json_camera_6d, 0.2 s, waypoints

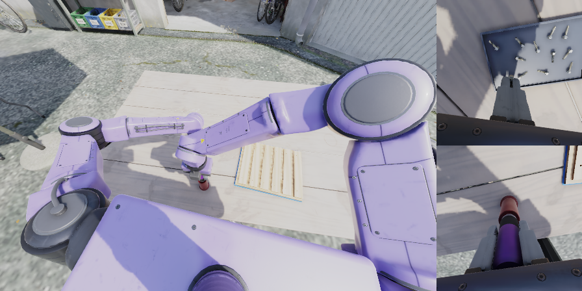R -68 115 569, 1 51 86, 99 13 -8, 31. L -102 15 767, -1 50 87, 75 -57 33, 2. Base. Camera 1466, 0 -51 -86
{"right": {"position": [-0.068, 0.115, 0.569], "rotation": [0.155, -0.853, 0.499, 0.988, 0.131, -0.083], "gripper": 0.031}, "left": {"position": [-0.102, 0.015, 0.767], "rotation": [-0.660, -0.655, 0.367, 0.751, -0.571, 0.332], "gripper": 0.002}, "base": [0.000, 0.000, 0.000]}

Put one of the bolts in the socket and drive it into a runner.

{"right": {"position": [-0.068, 0.116, 0.570], "rotation": [0.155, -0.853, 0.499, 0.988, 0.131, -0.082], "gripper": 0.021}, "left": {"position": [-0.095, 0.014, 0.766], "rotation": [-0.789, -0.569, 0.232, 0.611, -0.685, 0.396], "gripper": 0.000}, "base": [0.000, 0.000, 0.000]}
